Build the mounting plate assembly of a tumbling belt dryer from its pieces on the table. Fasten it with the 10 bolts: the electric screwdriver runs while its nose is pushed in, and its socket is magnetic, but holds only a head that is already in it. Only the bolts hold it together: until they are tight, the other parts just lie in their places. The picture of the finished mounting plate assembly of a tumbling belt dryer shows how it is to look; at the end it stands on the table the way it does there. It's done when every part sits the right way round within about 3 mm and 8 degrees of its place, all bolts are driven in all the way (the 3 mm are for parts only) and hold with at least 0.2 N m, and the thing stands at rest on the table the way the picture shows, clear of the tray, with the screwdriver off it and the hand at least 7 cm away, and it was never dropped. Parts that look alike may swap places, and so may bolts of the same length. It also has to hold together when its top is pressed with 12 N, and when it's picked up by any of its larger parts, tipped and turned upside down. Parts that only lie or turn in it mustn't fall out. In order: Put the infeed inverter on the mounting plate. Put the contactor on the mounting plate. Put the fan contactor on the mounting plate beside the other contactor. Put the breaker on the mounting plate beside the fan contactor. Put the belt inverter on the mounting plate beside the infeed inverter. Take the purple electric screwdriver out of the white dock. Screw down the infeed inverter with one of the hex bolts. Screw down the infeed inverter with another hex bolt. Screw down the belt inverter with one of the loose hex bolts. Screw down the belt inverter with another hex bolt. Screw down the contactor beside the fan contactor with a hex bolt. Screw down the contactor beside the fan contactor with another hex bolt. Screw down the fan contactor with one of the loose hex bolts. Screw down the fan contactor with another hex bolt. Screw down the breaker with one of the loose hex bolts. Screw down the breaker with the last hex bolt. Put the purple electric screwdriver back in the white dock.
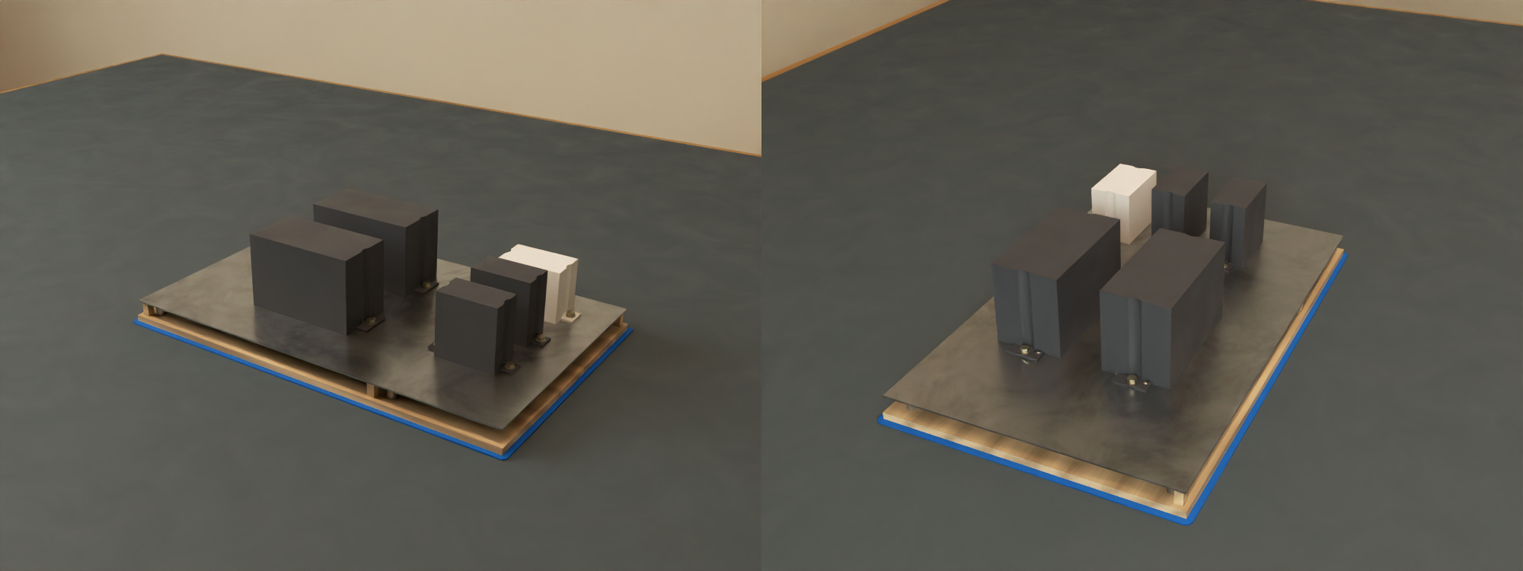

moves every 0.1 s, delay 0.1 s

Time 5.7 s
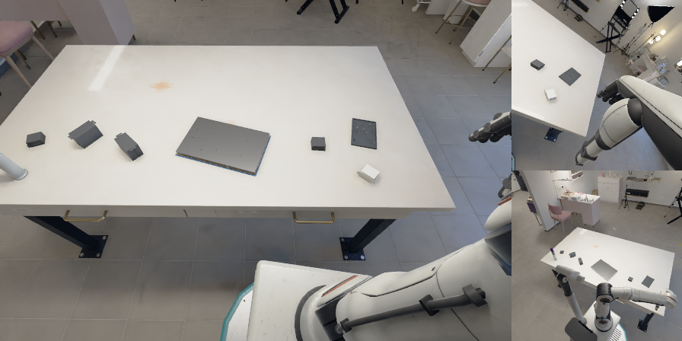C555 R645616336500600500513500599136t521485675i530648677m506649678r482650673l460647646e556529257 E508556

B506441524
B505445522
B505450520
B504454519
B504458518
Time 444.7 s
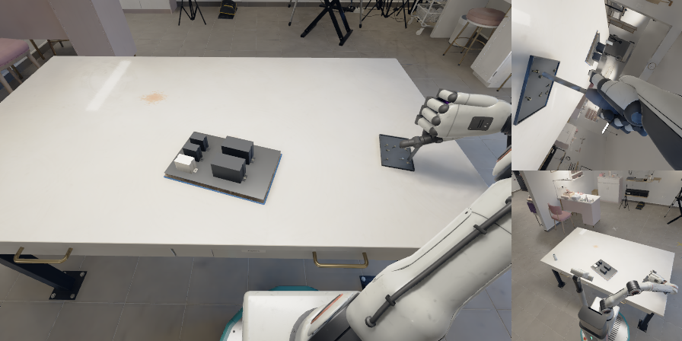C550 R617609400471528592405497470000t593635613i531546598m508546582r484547580l459559564e588551295 E500550

R500503498
R501504498
R500503499
R500501499
R499500499
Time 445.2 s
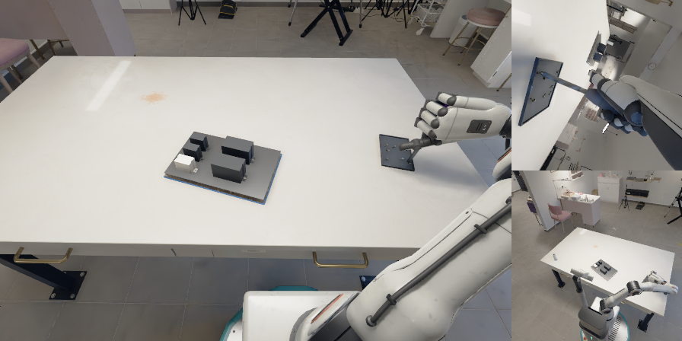C550 R617611399471528592405498470000t593635613i531546598m508546582r484547580l459559564e589552296 E500550

R499500499
R499500499
hold
R499500499
Rr499502497
R499498499
hold
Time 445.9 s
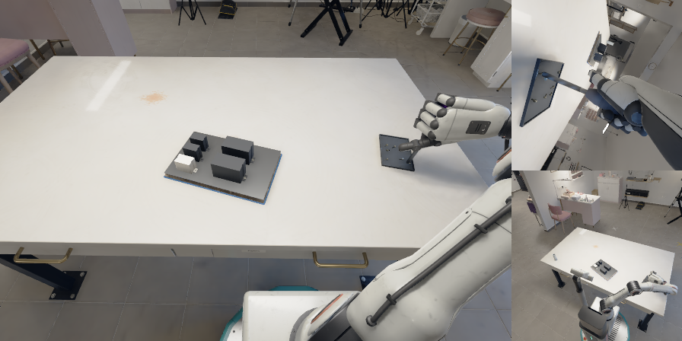C550 R617612399471528591405498470000t593635613i531546598m508546582r484547580l459559564e589552296 E500550

hold
hold
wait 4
R500499499
hold
R500500499499501500500
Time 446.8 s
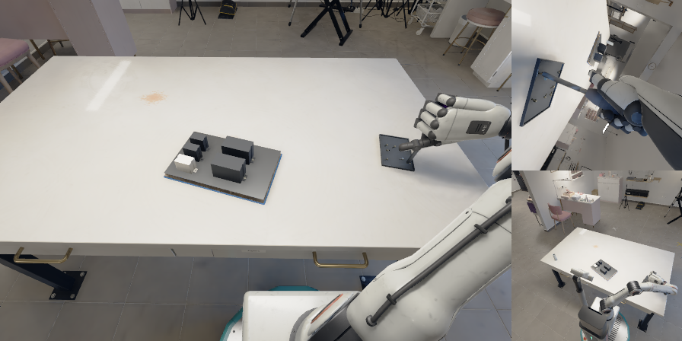C550 R618611399471528592405497470000t593635613i531546598m508546582r483547580l459559564e589552296 E500550

R500500498499504500500
R501499497500507500500
R503499496500511499500
R504499496500514500500
R505499495500516500500
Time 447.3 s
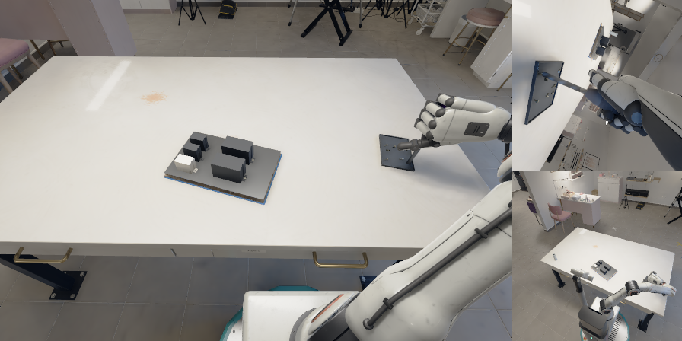C550 R619612399483528594402497483000t593635613i531546598m507546582r483547579l459559564e586549293 E500550

R505499494500516499500
R505499493500516499500
R505499492499516500500
R505498492499515500500
R504498493500512499500
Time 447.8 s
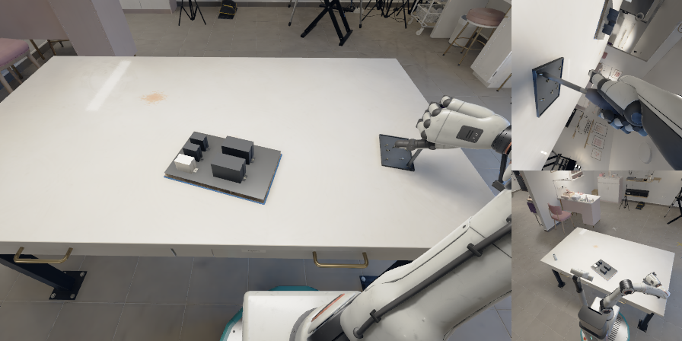C550 R624612396510528595401497511000t593635613i531546598m507546582r483547579l459559564e576540284 E500550

R503499493500509499500
R502499494500505500500
R502499494499503500500
R502499495499503500500
hold
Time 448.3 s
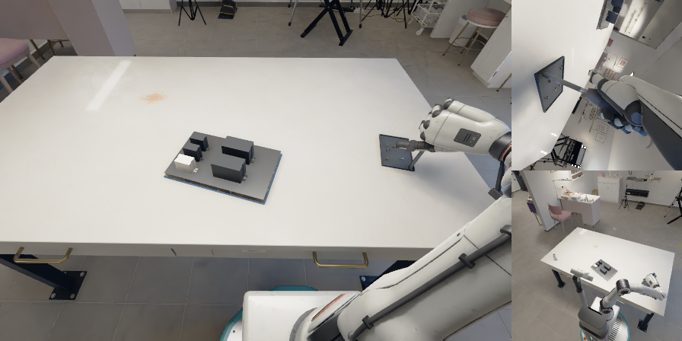C550 R627611393523528593403498524000t593635613i531546598m508546582r483547579l459559564e570537280 E500550

R500500498r500502497
hold
hold
R500499500
hold
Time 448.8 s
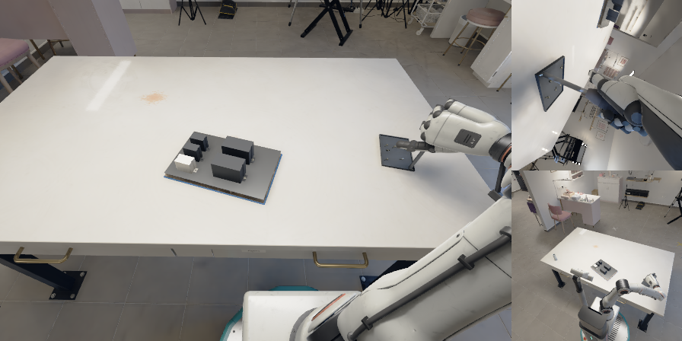C550 R627611393523527593403497525000t593635613i531546598m508546582r484547579l459559564e570537280 E500550

R499499500
hold
hold
hold
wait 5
R500497499
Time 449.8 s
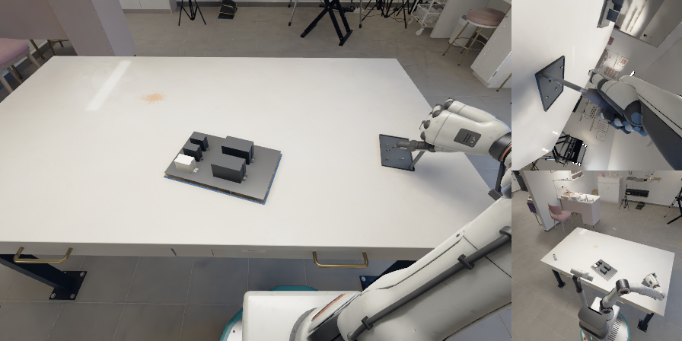C550 R627612393523528593403498525000t593635613i531546598m508546582r484547579l459559564e570537280 E500550

R499496499
R499494499
R499492499
R499489502498499500500
R497487506495496500500
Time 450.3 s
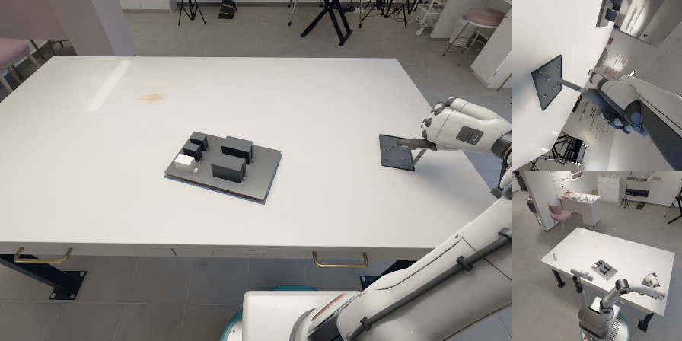C550 R627609393523528593403498524000t593635613i531546598m508546582r484547579l459559564e569536279 E500550

R493489514489491500500
R489497521483486500500
R485504525480483499500
R481508525479482498500
R477510522479482496500
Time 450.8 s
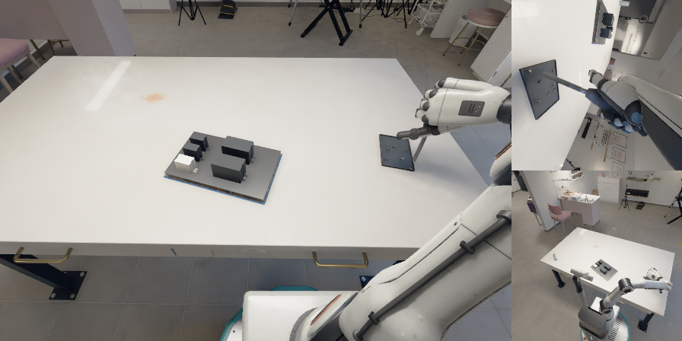C550 R619610404500554584400503498000t593635613i531546598m508546582r484547579l459559564e575542290 E500550

R476513519480482494500
R474517516480482493500
R472521512480482492500
R471523507482482490500
R471524504482481489500
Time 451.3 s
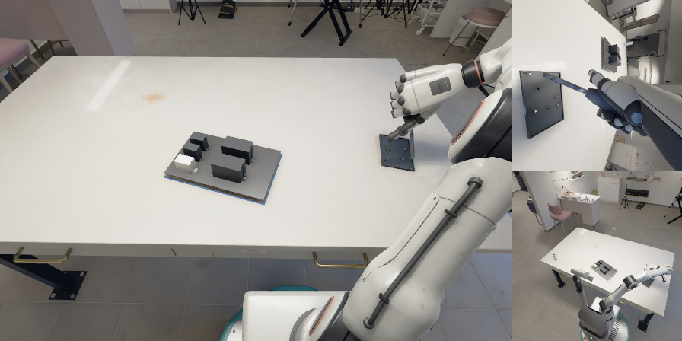C550 R606620410487579559406510466000t593635613i531546598m508546582r484547579l459559564e579552306 E500550

R471527500482482488500
R471531496483482487500
R471532492484482486500
R475532490486482486500
R481528489489485488500
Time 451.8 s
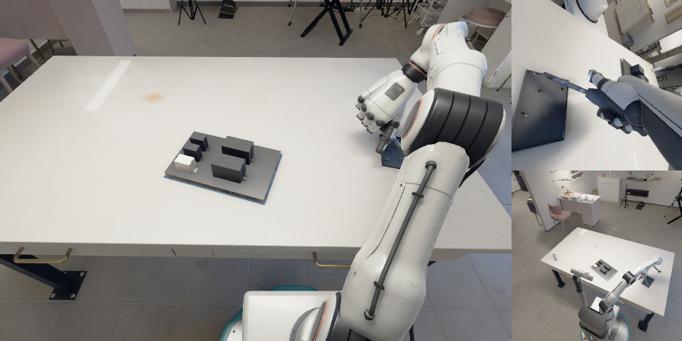C551 R592637407493595529427516433000t593635613i531546598m508546582r484547579l459559564e572560321 E500550

R487523490492490491500
R492515492495494494500
R497508495497497497500
R500503497
hold
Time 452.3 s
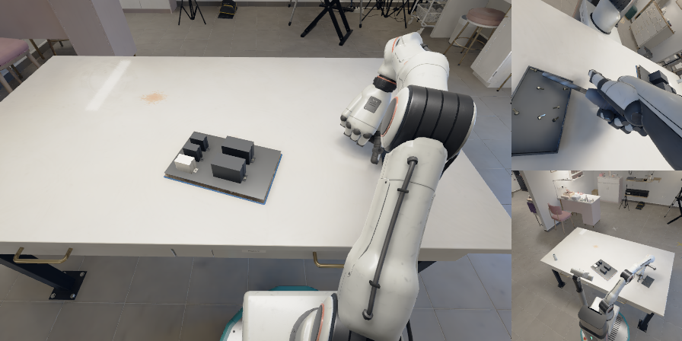C551 R588648403502598519439517422000t593635613i531546598m508546582r484547579l459559564e566561325 E500550

hold
hold
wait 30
R500500498
R501502497500500499500
R502503496
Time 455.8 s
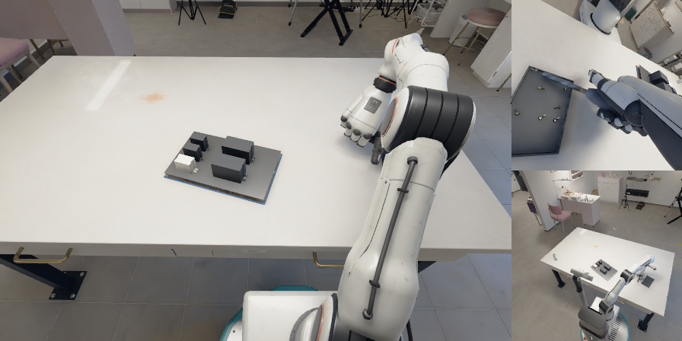C551 R588648403502598519439516422000t593635613i531546598m508546582r484547579l459559564e566561325 E500550

R502502496
R502502496
R501503495
R501503496
R501503497
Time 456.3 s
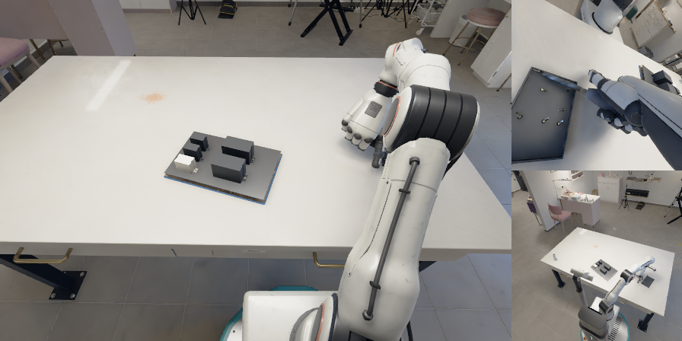C551 R589650401503598519439517422000t593635613i531546598m508546582r484547579l459559564e566560324 E500550

R502502497500500500500i500501495
R502501497
R502500498
hold
hold
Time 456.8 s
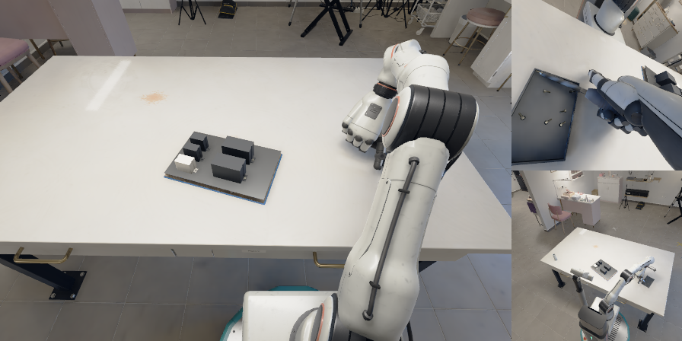C551 R590651400505598518441517421000t593635613i530545598m507546582r484547579l459559564e566561324 E500550

R500500499501501502500
hold
hold
R500499499
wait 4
R501499499
R502498498
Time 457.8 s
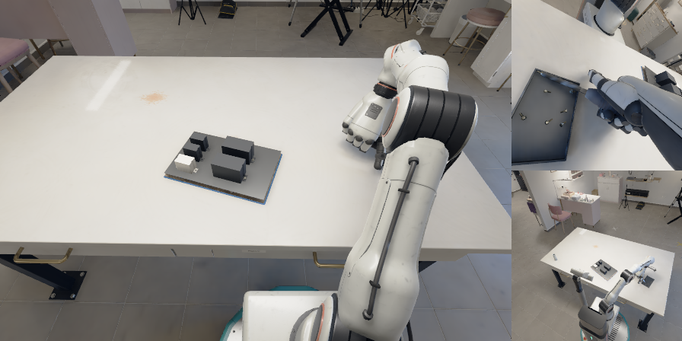C551 R591651400504598517441517421000t593635613i530545598m507546582r484547579l459559564e566561324 E500550

R503498500
R502498504
R501499504
R501500502
R502500500
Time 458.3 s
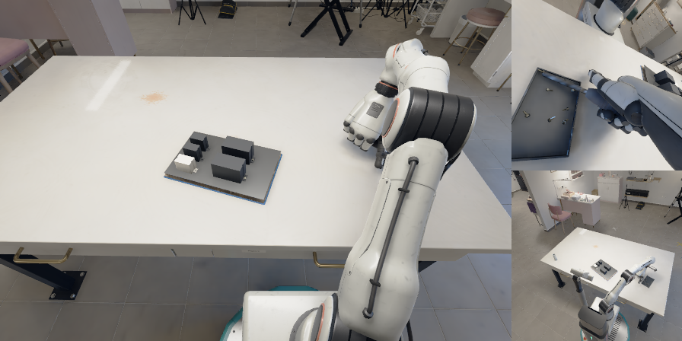C551 R592651401504598518440516422000t593635613i530546598m507546582r484547579l459559564e567562325 E500550

R502500499
R501500498
R500501497
R500501497
R501500496
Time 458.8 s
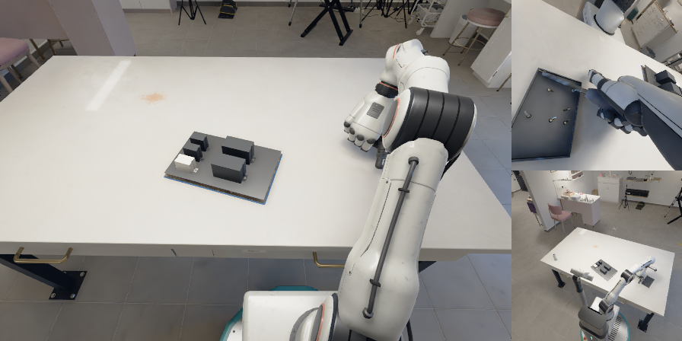C551 R592652401505598517440517422000t593635613i530545598m507546582r484547579l459559564e567562325 E500550

R502500496
R502501495
hold
R501500497
hold
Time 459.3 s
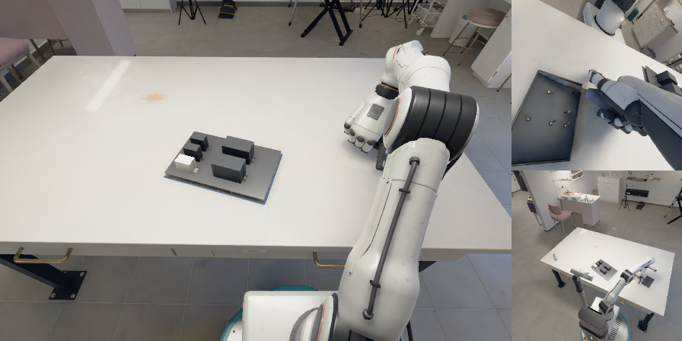C551 R592652400505598517440517422000t593635613i530545598m507546582r483547579l459559564e567561324 E500550

hold
hold
hold
R501500498
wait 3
R501499498
R501496499
R500493501
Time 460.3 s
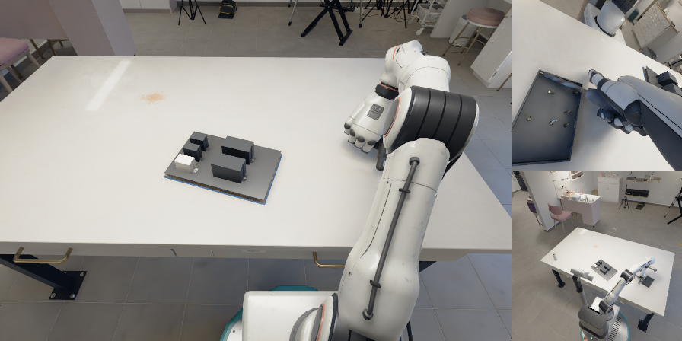C551 R592652400505598517441517421000t593635613i530545598m507546582r483547579l459559564e567561324 E500550

R498490502
R494488505
R491491508
R490496508
R492497506
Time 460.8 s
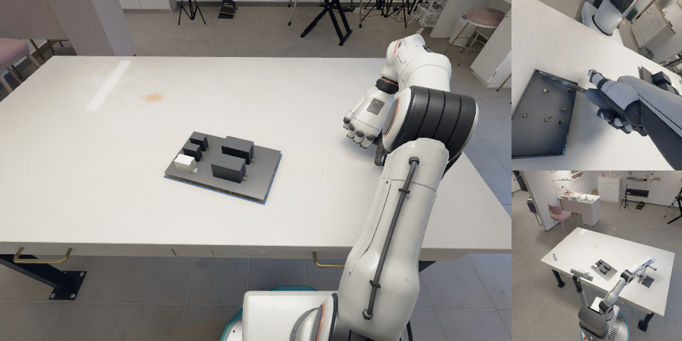C550 R590648402503598519440517422000t593635613i530546598m507546582r484547579l459559564e566562325 E500550

R495497503
R498498501
hold
hold
hold
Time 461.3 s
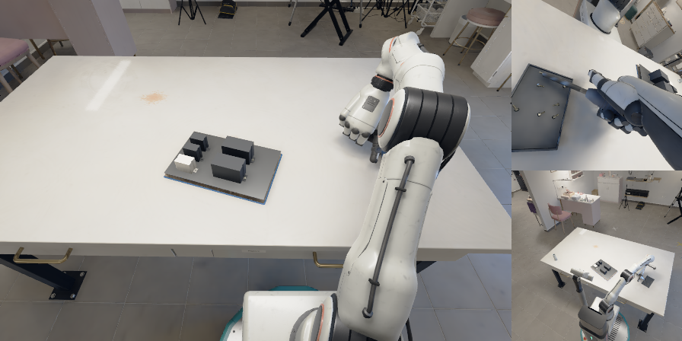C551 R588648405503598519440517422000t593635613i530546598m507546582r484547579l459559564e566563326 E500550

hold
R500498499
hold
hold
hold
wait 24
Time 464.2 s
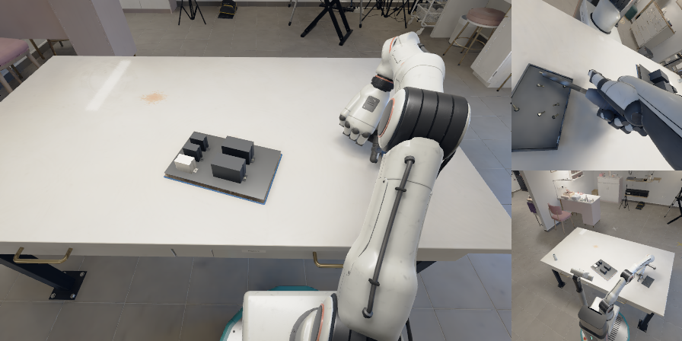C551 R588648405503598519440517422000t593635613i530546598m507546582r484547579l459559564e566563326 E500550

R500496499
R500494499
R496490497500499500500
R490485494500496499500
R481483488500491499500
R471483482500486499500
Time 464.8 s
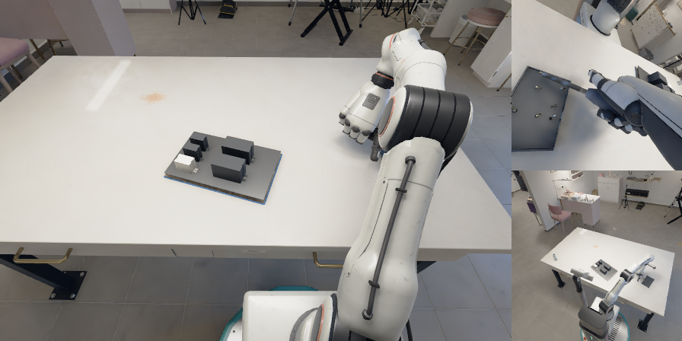C551 R586644403503598519442517420000t593635613i530546598m507546582r484547579l459559564e564560324 E500550

R463484476500481498500
R460484472500478498500
R459484469499476499500
R459484466498475499500
R462485463498474499500
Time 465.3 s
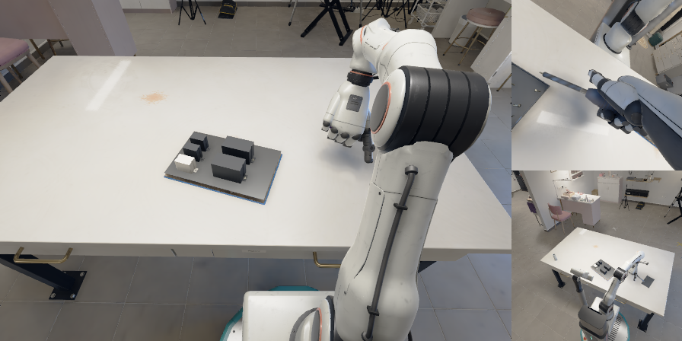C551 R565636390497598522478521405000t593635613i530546598m507546582r484547579l459559564e549543307 E500550

R465486461497474499500
R468486461496473499500
R471486462495473499500
R475486462495473499500
R478486462495473499500
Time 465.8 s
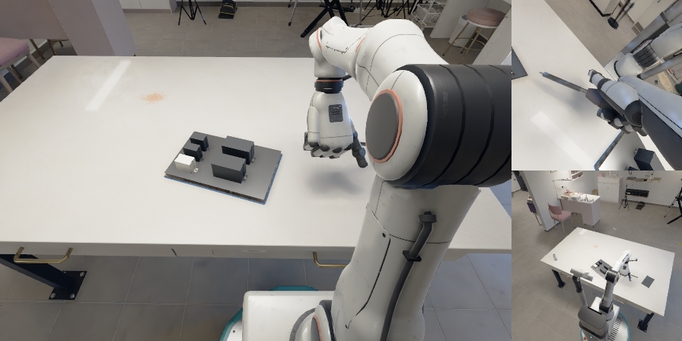C550 R549630372490598517523519404000t593635613i530546598m507546582r484547579l459559564e542535291 E500550

R482487465494473498500
R485487467493473498500
R487487469493473498500
R490486471492474498500
R492486474492473498500
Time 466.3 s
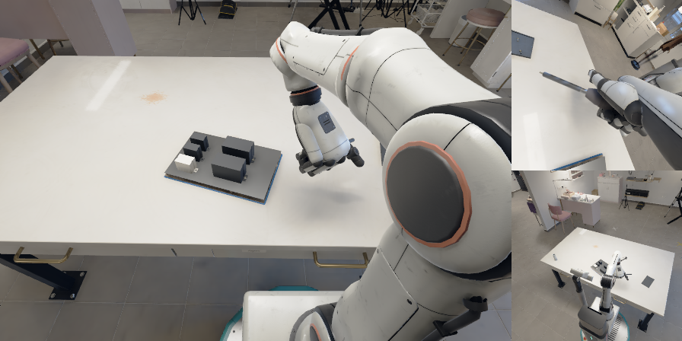C550 R539623352487599503567511427000t593635613i530546598m507546582r484547579l459559564e540531273 E500550

R494486478492473498500
R496486482491475497500
R497485485491474496500
R497485489491474496500
R498485492491475496500
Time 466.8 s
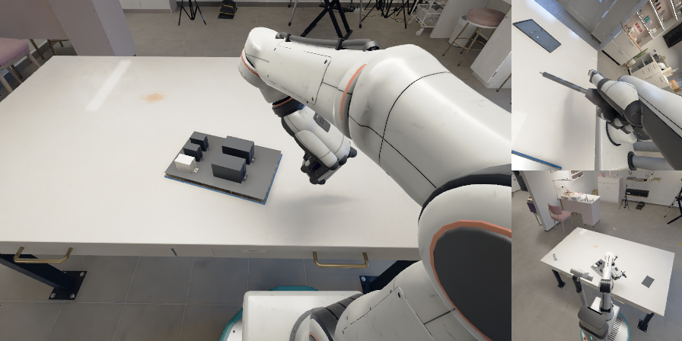C550 R536616340495599484595499467000t593635613i530546598m507546582r484547579l459559564e542530262 E500550

R498485496490476495500
R497485499490475495500
R495485503490475495500
R494485505490476494500
R492485508490476493500
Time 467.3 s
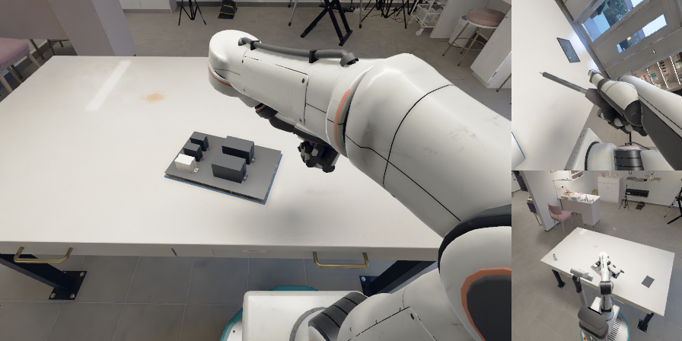C550 R535607338518593467597489520000t593635613i530546598m507546582r484547579l459559564e543530260 E500550

R490485511490476493500
R487485514490477493500
R484485517490477492500
R481487519490478491500
R478488521490478491500
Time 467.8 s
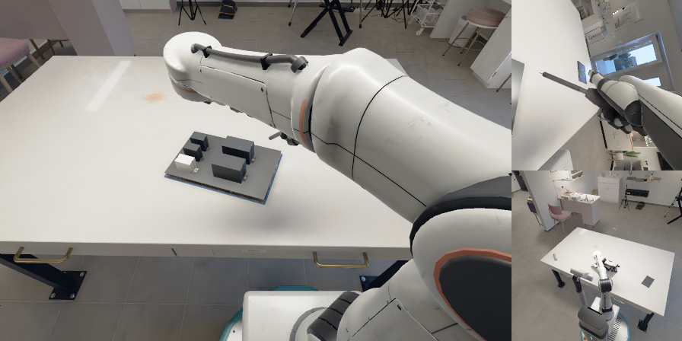C550 R530599344545581462579484560000t593635613i530546598m507546582r484547579l459559564e540530265 E500550

R474488522490478490500
R470489522490478489500
R466491522491479489500r500502497
R462491523491479488500
R458493523491479487500
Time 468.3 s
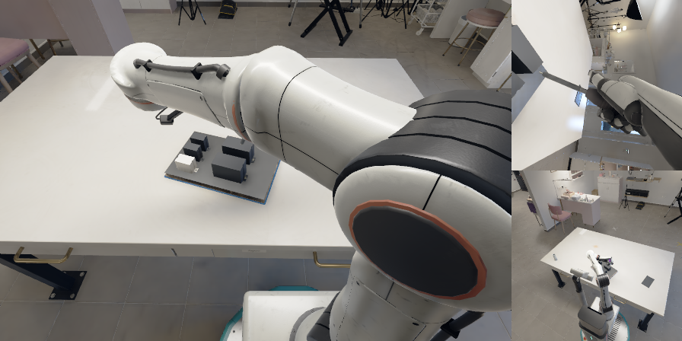C550 R516592357574561472545487588000t593635613i530546598m507546582r484547579l459559564e530532274 E500550

R455495522491480486500
R455498520492481486500
R456503517493483487500
R464510512495486490500
R477519507497491493500
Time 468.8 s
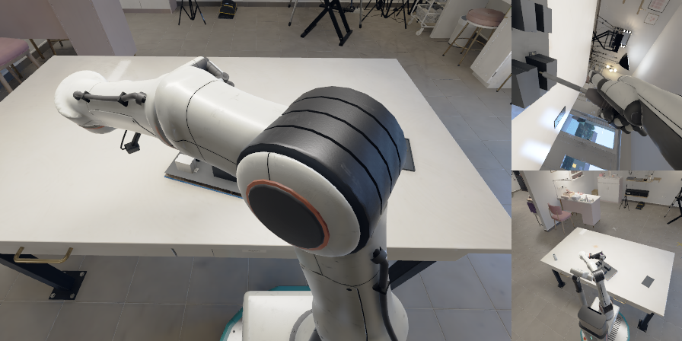C550 R491590370595531496506498600000t593635613i530546598m507546582r484547579l459559564e511539283 E500550

R491522502498494497500
R501521499
R505518498
R506516498
R504510498
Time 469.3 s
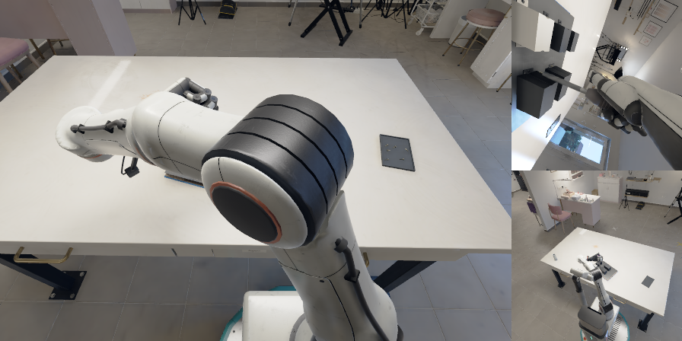C550 R488601372597525502498500600000t593635613i530546598m507546582r484547579l459559564e507540285 E500550

R503506498500500501500
R502503499
R501501499500500502500
hold
hold
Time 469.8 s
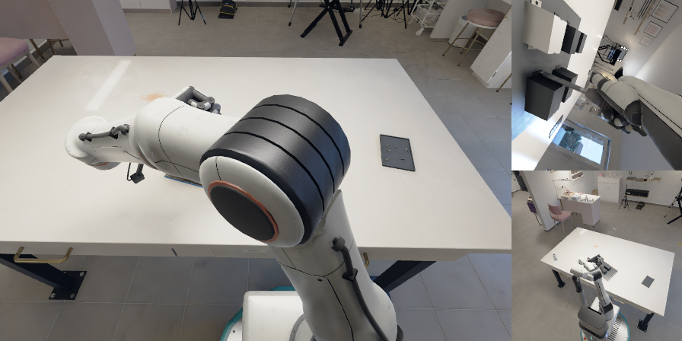C550 R488604371597525502498500600000t593635613i530546598m507546582r484547579l459559564e507540285 E500550

R501498500
hold
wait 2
R501499499501500501500
hold
hold
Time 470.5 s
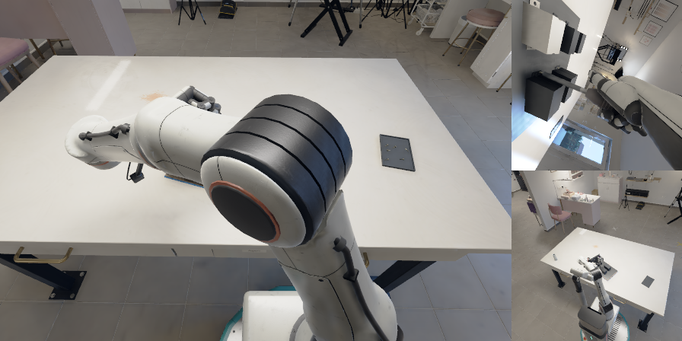C550 R488604371597526502498500600000t593635613i530546598m507546582r484547579l459559564e507540285 E500550

hold
hold
hold
hold
hold
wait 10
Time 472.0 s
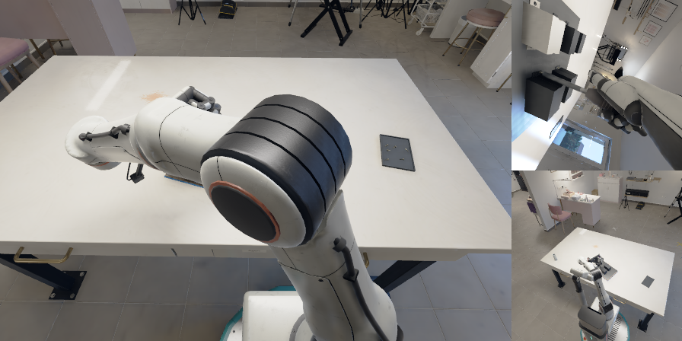C550 R488604371597526502498499600000t593635613i530546598m507546582r484547579l459559564e507540285 E500550

hold
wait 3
R502498499
R503499500
R505500500
R505500500
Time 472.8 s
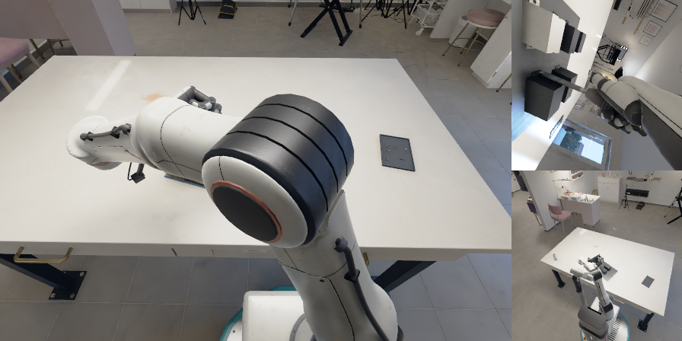C550 R489604371597526502498499600000t593635613i530546598m507546582r484547579l459559564e508540285 E500550

R504499499
R502500499
R501501499
R501501499
R501500499
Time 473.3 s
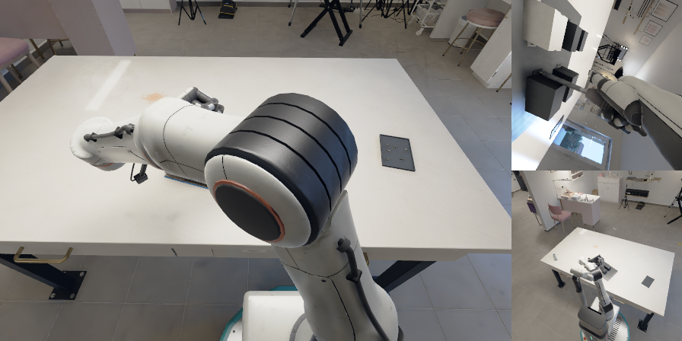C550 R490605371597526502498500600000t593635613i530546598m507546582r484547579l459559564e508540285 E500550

R501500500
R501500500
R501500499
R501500499
R501499499
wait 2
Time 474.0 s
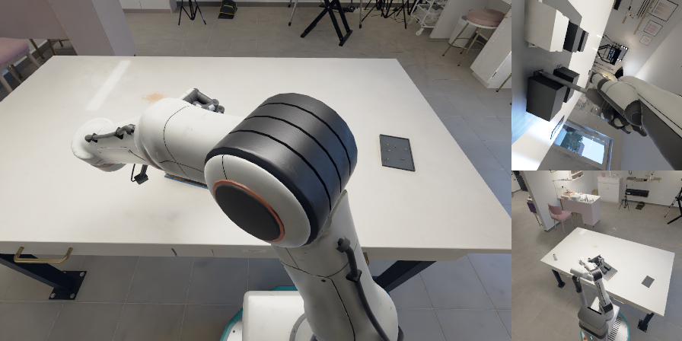C550 R490606371596526502498499600000t593635613i530546598m507546582r484547579l459559564e508540285 E500550

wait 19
R500499499500500501500
R501499498
hold
R502499498
hold
R501499500
R501499501
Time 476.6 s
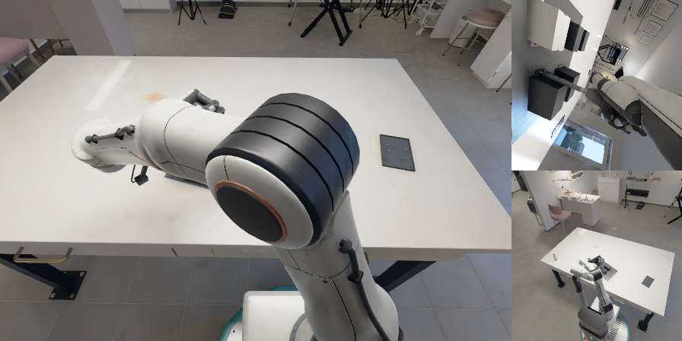C550 R491606371596527502498499600000t593635613i530546598m507546582r484547579l459559564e509540284 E500550

R501499502
R500499501
R499499501
R499500500
R499500498
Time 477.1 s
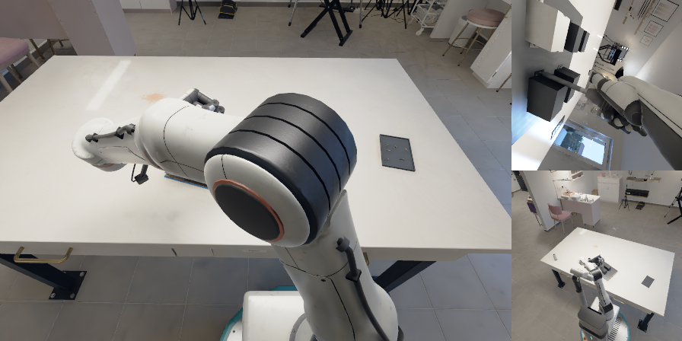C550 R490606372596526502498500600000t593635613i530546598m507546582r484547579l459559564e508540285 E500550

hold
R501499497
hold
R502499498
R502500499
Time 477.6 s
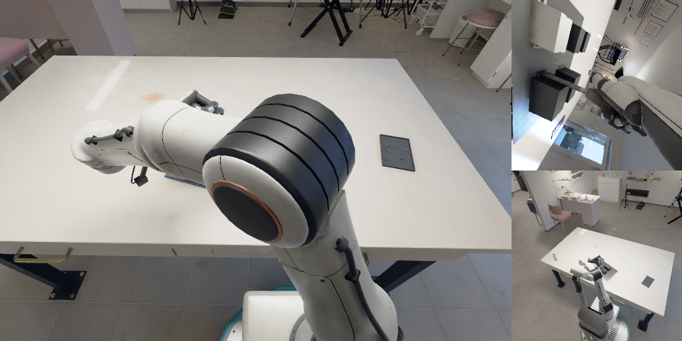C550 R490607371596526502498500600000t593635613i530546598m507546582r484547579l459559564e508540285 E500550

R502500500
R501499501
hold
hold
hold
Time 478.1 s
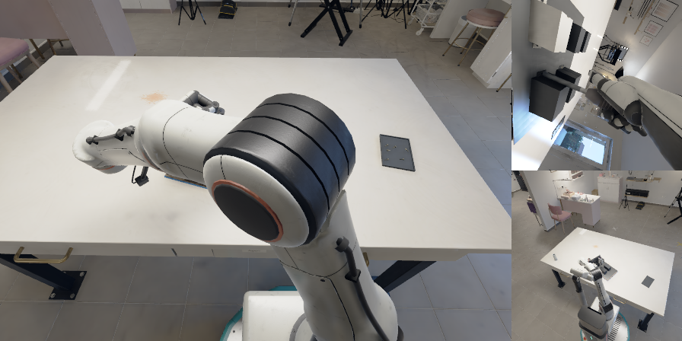C550 R490607371596526502498500600000t593635613i530546598m507546582r484547579l459559564e508540285 E500550

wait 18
R501499499
R501501499
R502502499
R502503499r500502497
R502502499
hold
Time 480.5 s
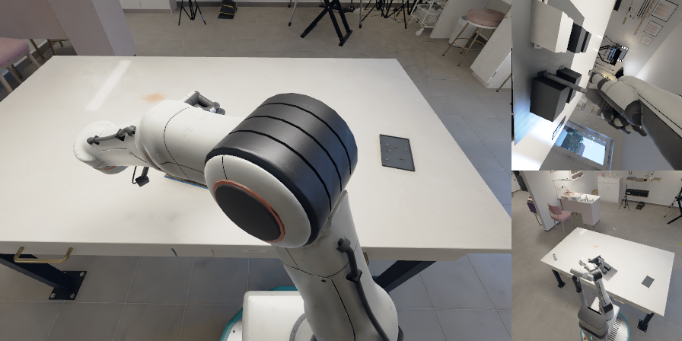C550 R491608371596527502498500600000t593635613i530546598m507546582r484547579l459559564e508540285 E500550

R502502499
R503502499
hold
hold
hold
R502502500
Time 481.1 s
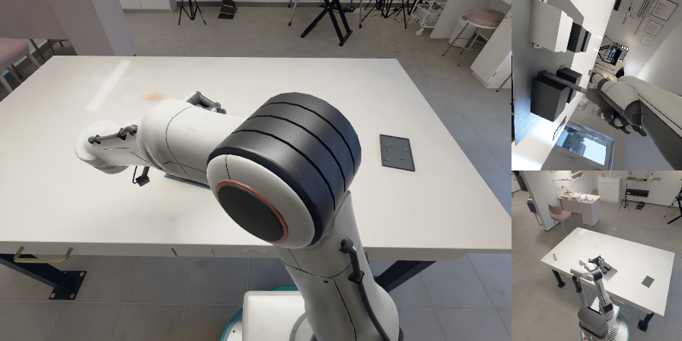C550 R491608371596528502498499600000t593635613i530546598m507546582r484547579l459559564e509540284 E500550

hold
R501502499
R501502499
hold
hold
